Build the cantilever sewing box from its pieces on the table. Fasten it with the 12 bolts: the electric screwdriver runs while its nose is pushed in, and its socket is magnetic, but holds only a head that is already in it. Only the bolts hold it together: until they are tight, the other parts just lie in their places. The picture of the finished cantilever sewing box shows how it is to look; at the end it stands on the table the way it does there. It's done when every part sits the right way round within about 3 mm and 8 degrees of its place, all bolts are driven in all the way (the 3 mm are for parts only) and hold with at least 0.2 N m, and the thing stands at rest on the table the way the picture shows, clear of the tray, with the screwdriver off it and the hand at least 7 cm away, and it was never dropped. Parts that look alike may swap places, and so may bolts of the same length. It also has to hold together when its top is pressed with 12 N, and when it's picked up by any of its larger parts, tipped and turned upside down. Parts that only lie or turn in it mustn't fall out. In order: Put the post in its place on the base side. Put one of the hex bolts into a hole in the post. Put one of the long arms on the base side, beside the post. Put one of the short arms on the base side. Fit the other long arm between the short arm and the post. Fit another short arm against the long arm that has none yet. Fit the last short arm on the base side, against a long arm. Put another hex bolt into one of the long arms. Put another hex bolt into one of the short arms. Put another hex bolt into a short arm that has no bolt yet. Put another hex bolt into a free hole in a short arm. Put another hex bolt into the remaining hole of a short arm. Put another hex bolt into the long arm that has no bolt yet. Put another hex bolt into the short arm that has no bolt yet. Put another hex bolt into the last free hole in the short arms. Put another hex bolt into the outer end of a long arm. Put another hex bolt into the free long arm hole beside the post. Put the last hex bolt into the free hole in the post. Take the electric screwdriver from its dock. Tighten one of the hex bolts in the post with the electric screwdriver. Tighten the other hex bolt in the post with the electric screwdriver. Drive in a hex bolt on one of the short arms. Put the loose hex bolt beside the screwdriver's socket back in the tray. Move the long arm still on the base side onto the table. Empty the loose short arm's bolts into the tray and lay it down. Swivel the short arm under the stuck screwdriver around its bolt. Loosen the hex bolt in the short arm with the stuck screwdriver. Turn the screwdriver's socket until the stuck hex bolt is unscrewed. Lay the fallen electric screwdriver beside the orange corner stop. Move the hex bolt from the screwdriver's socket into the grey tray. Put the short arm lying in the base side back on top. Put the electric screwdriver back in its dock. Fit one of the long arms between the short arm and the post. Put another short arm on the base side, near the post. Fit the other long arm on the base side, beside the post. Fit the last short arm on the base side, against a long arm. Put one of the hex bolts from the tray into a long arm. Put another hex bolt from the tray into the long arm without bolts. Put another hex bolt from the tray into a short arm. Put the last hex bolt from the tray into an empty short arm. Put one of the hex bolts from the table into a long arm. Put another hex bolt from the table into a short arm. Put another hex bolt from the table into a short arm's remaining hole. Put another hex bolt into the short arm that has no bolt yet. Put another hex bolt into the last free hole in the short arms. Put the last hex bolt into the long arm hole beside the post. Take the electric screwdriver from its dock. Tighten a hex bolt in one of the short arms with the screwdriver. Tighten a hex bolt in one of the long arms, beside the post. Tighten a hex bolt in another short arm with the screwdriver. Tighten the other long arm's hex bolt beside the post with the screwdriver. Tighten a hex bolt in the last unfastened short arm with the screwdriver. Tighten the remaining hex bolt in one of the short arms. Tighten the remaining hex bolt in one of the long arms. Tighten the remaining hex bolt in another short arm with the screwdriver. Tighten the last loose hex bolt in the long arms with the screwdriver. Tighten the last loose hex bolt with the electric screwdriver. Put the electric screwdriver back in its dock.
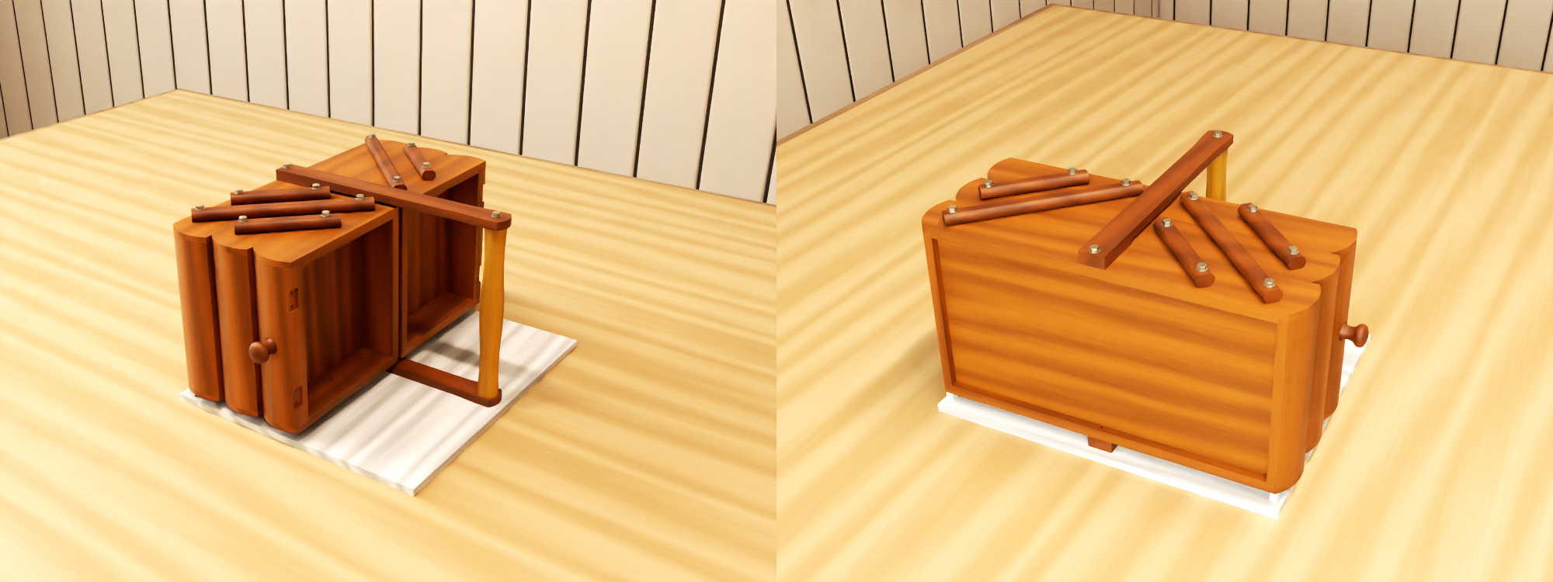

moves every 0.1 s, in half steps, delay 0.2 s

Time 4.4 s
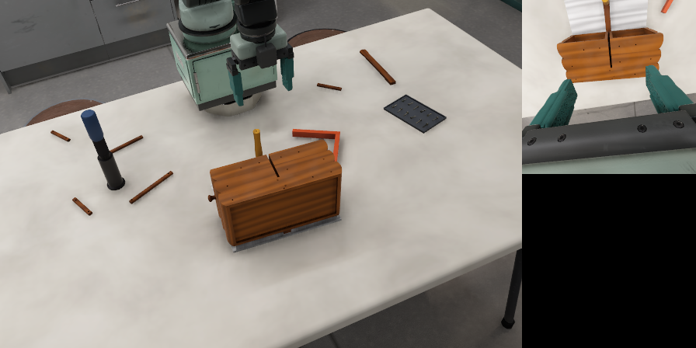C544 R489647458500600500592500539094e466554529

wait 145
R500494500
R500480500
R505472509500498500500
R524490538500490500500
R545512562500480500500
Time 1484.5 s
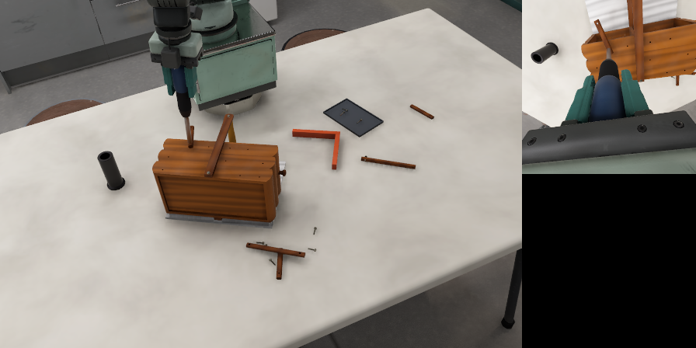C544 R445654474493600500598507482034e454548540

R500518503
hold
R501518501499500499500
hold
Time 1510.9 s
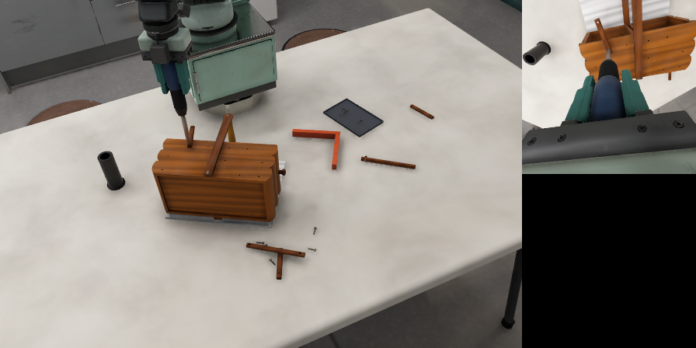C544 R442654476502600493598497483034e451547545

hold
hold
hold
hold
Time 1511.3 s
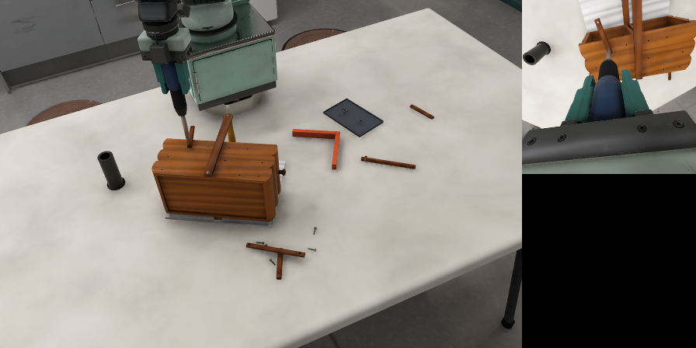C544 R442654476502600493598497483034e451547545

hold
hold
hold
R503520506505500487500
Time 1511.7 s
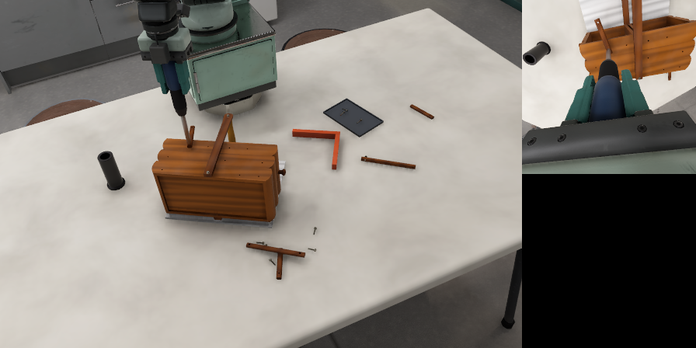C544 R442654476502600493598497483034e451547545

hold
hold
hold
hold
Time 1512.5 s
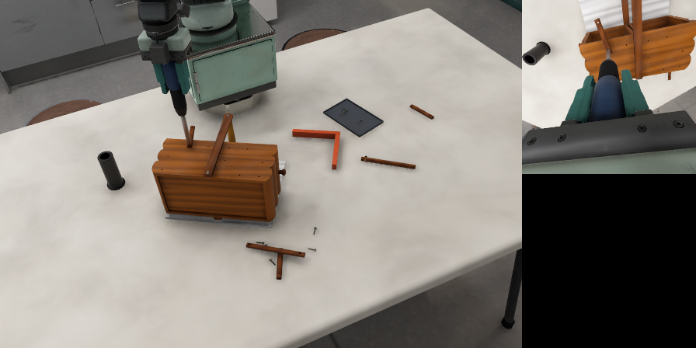C544 R442654476502600493598497483034e451547545

R504520504
hold
hold
hold
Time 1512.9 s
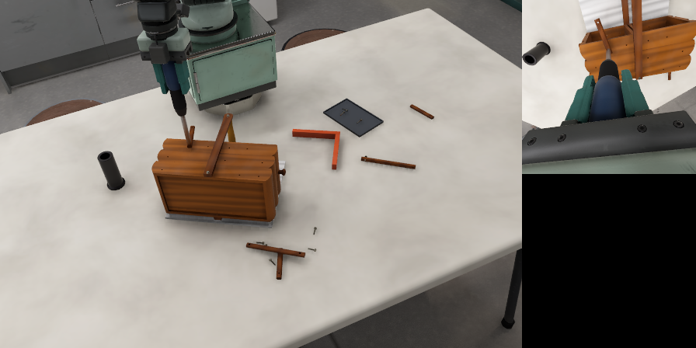C544 R442654476502600493598497483034e451547545

R503518506505500487500
hold
hold
R504520504
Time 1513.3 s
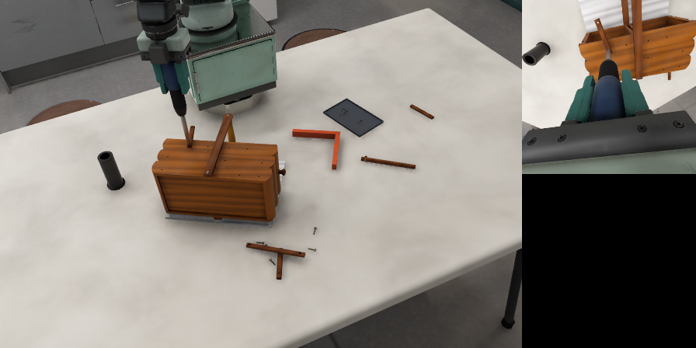C544 R442654476502600493598496483034e450547545

hold
hold
hold
hold
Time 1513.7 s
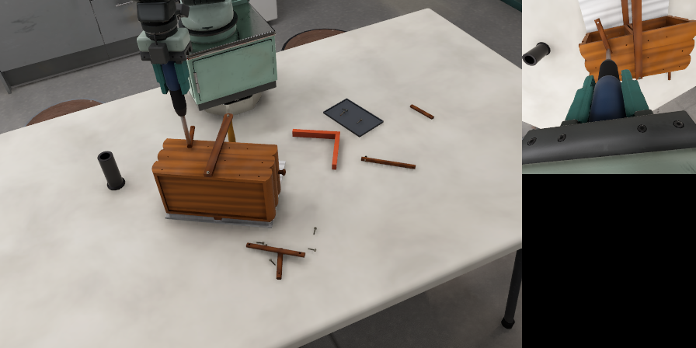C544 R442654476503600493598496483034e450547545

R503518506506500486500
hold
hold
hold
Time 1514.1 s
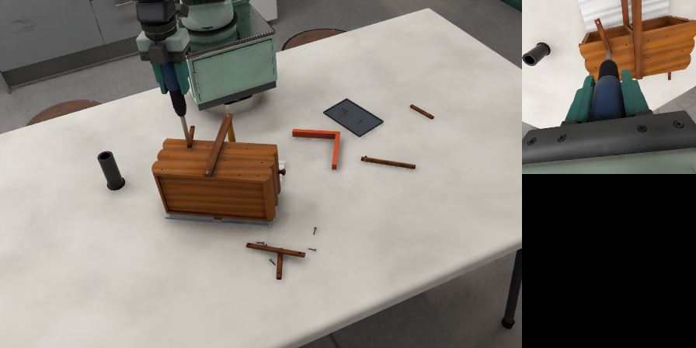C544 R442654476503600493598496482034e450547544

hold
hold
hold
hold
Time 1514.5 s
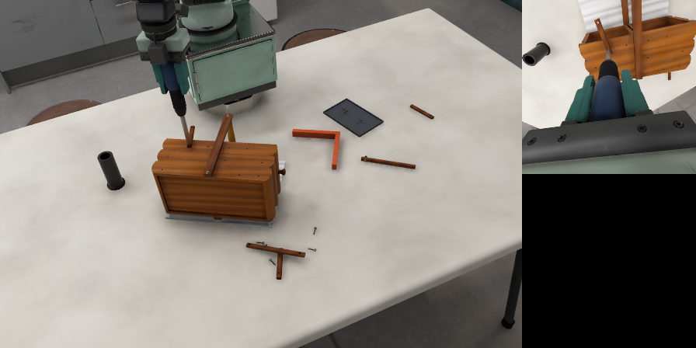C544 R442654476503600493598496482034e450547545

hold
hold
hold
R504518504
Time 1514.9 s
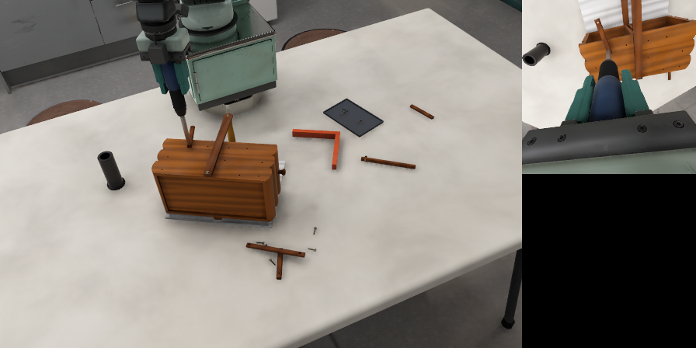C544 R442654476503600493598496482034e450547545

hold
hold
hold
R503518506
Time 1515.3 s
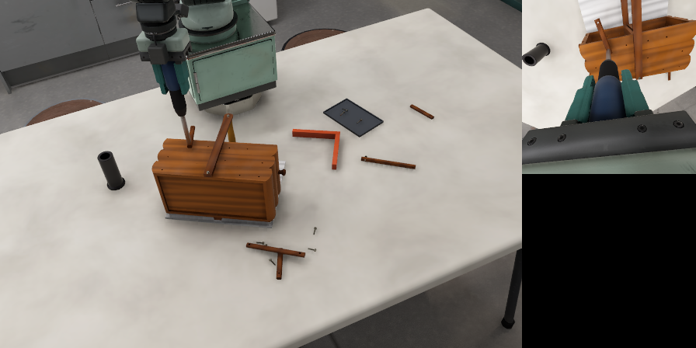C544 R442654476503600493598496482034e450547544

hold
hold
R503518506
hold
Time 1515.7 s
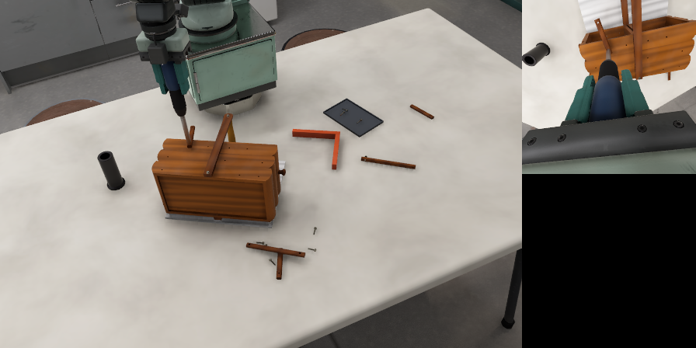C544 R442654476503600493598496483034e450547544

hold
hold
hold
hold
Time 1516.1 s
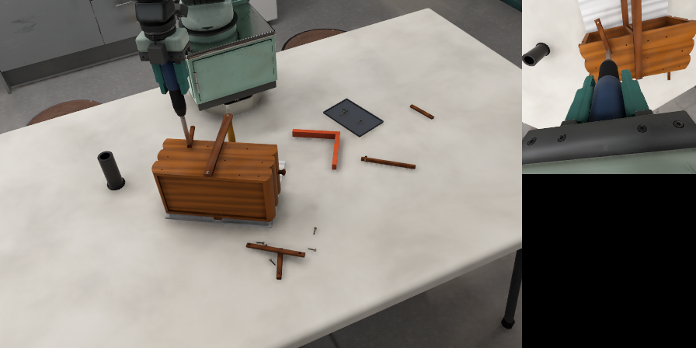C544 R441654476503600493598495483034e450547544

hold
hold
hold
hold
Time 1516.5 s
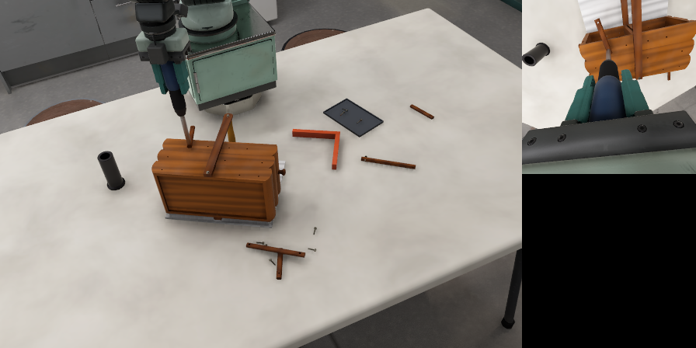C544 R442654476503600493598495482034e450547544

hold
R501518504
hold
hold
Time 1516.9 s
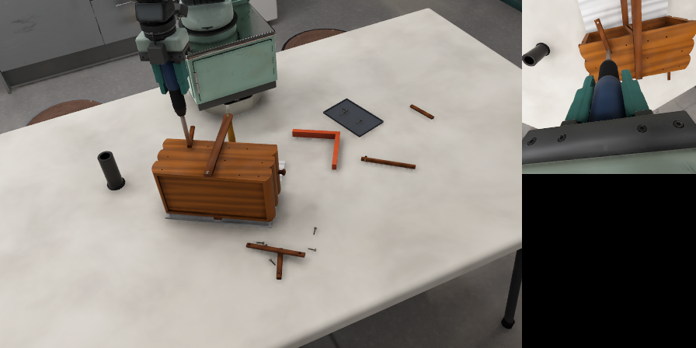C544 R441654476504600493598495483034e450547544

hold
R504520504506500489500
hold
hold
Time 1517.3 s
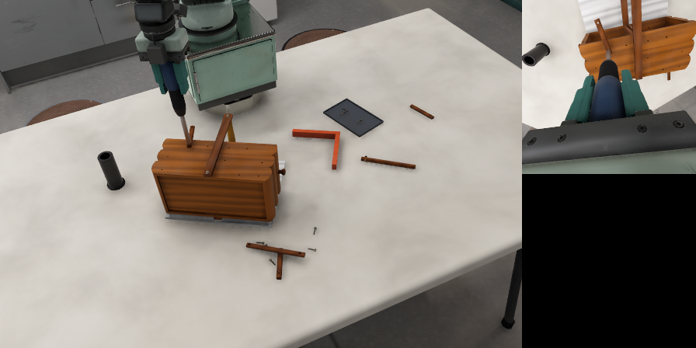C544 R441654476504600494598495482034e450547544

hold
hold
hold
hold
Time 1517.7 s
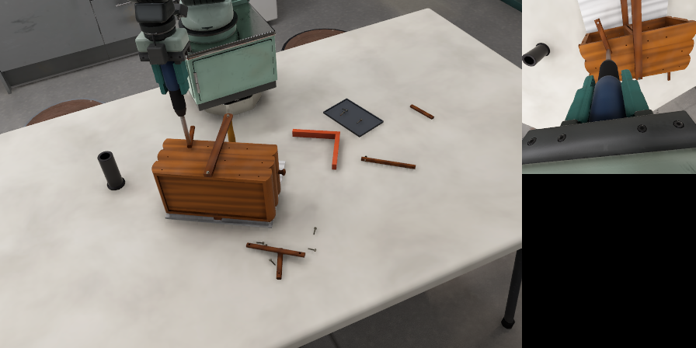C544 R441654476504600494598495482034e450547544

hold
hold
hold
hold
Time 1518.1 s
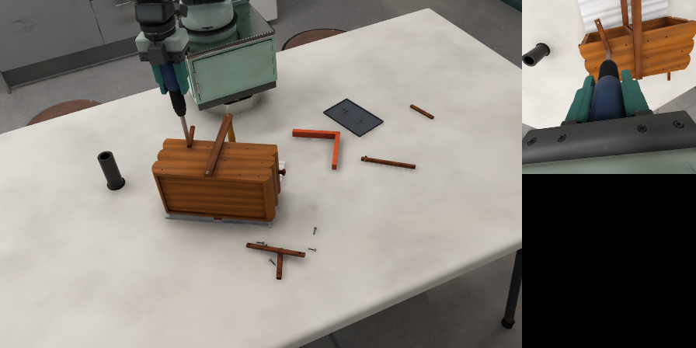C544 R441654476504600494598495483034e450547544

hold
hold
R501518504
R501518504506500489500
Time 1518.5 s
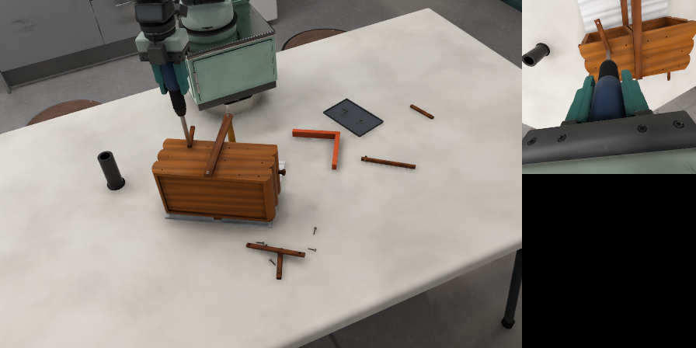C544 R441654476504600494598495483034e450547544

hold
hold
hold
hold
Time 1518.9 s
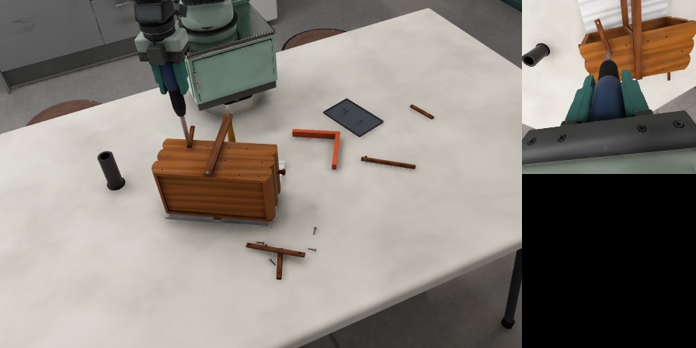C544 R441654476504600494598495482034e450547544

hold
hold
hold
hold
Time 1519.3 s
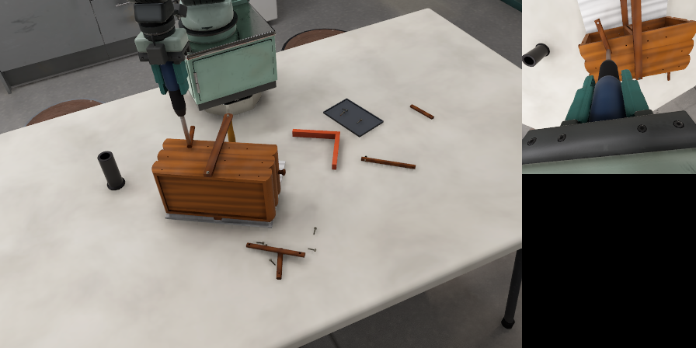C544 R441654476504600494598495482034e450547544

hold
hold
hold
hold
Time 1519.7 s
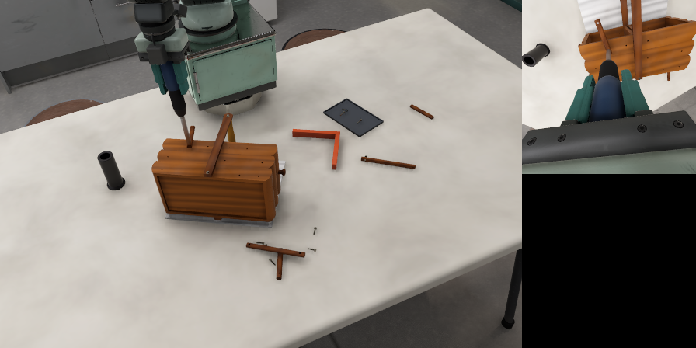C544 R441654476504600494598495482034e450547544

hold
hold
hold
R501518504506500489500
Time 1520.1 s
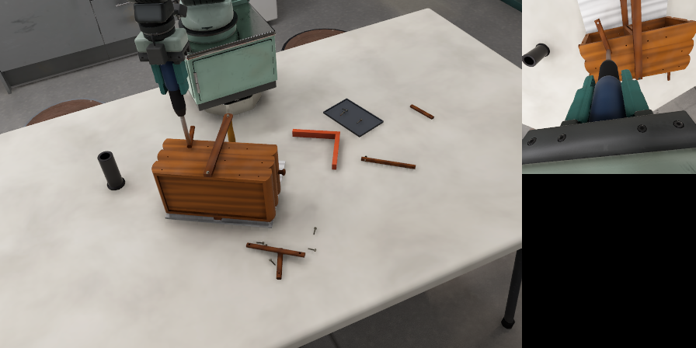C544 R441654476504600494598495483034e450547544

hold
hold
hold
hold
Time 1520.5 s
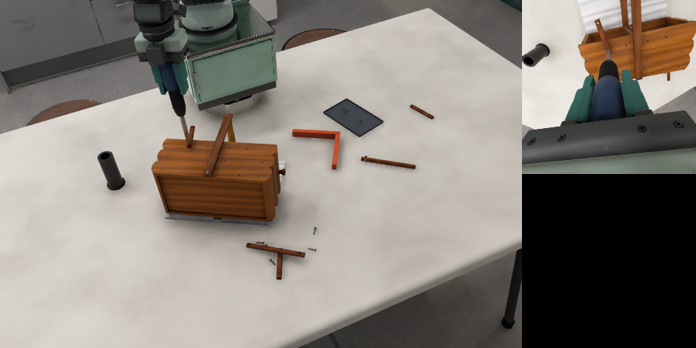C544 R441654476504600494598495482034e450547544

hold
R503518506507500490500
hold
R501518504
